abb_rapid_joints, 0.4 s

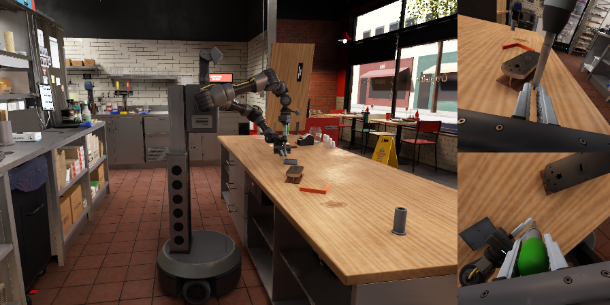R joints 109 -12 -114 67 -72 26 17, 561 39 1001, 3 -2 -100, -46 -89 0, 35. L joints 73 29 -126 75 25 38 -106, 561 50 857, 0 -97 -23, -100 0 0, 11. Torso joints 733. Base. Camera 177 -1950 1272, 1 98 -19, 100 -1 0
T_ROB_R: MoveAbsJ [109.4,-11.9,-113.7,67.0,-72.4,26.2,16.6], vmax, fine, tool0;
T_ROB_R: g_MoveTo 34.9;
T_ROB_L: MoveAbsJ [72.8,28.7,-125.5,74.8,25.5,38.1,-106.4], vmax, fine, tool0;
T_ROB_L: g_MoveTo 11.0;
Set_torso [733.5];
Set_base [0.0,0.0,0.0];

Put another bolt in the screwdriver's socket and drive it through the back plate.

T_ROB_R: MoveAbsJ [110.4,-8.4,-112.5,71.4,-72.9,25.2,17.1], vmax, fine, tool0;
T_ROB_R: g_MoveTo 0.2;
T_ROB_L: MoveAbsJ [76.6,32.1,-128.6,76.2,23.7,39.6,-108.7], vmax, fine, tool0;
